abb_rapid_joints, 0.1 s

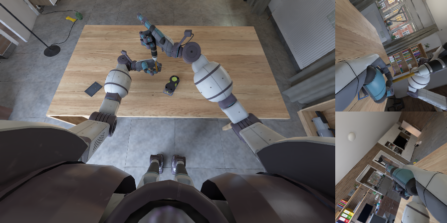R joints 38 23 -39 109 96 -36 41, 558 168 1156, -42 91 6, 91 42 -1, 0, tips 85 117 98, 31 49 81, 7 45 73. L joints 34 16 -10 68 108 -98 9, 590 90 937, -74 -66 10, -65 75 14, 0, tips 22 -50 133, 28 -64 135, 9 -55 83. Torso joints 550. Base. Camera 109 3 1504, 36 2 -93, 6 -100 0
T_ROB_R: MoveAbsJ [38.2,22.5,-39.4,109.1,95.5,-36.0,40.9], vmax, fine, tool0;
T_ROB_R: g_MoveTo 0.0;
T_ROB_R: Set_thumb [85.0,116.8,98.2];
T_ROB_R: Set_index [31.5,48.9,81.2];
T_ROB_R: Set_middle [6.7,44.9,73.0];
T_ROB_L: MoveAbsJ [34.3,16.0,-10.4,67.7,108.2,-98.3,9.0], vmax, fine, tool0;
T_ROB_L: g_MoveTo 0.0;
T_ROB_L: Set_thumb [21.5,-50.1,133.2];
T_ROB_L: Set_index [28.2,-64.0,135.4];
T_ROB_L: Set_middle [8.9,-54.7,83.5];
Set_torso [550.3];
Set_base [0.0,0.0,0.0];

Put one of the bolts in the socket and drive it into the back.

T_ROB_R: MoveAbsJ [38.3,22.6,-39.5,109.1,95.6,-36.1,40.5], vmax, fine, tool0;
T_ROB_R: Set_thumb [83.8,118.1,98.6];
T_ROB_R: Set_index [31.7,50.5,78.2];
T_ROB_R: Set_middle [6.8,48.2,68.7];
T_ROB_L: MoveAbsJ [34.3,16.1,-10.3,68.4,108.4,-98.2,9.6], vmax, fine, tool0;
T_ROB_L: g_MoveTo 0.4;
T_ROB_L: Set_thumb [23.3,-53.8,131.4];
T_ROB_L: Set_index [28.0,-60.6,133.5];
T_ROB_L: Set_middle [8.9,-54.7,85.4];
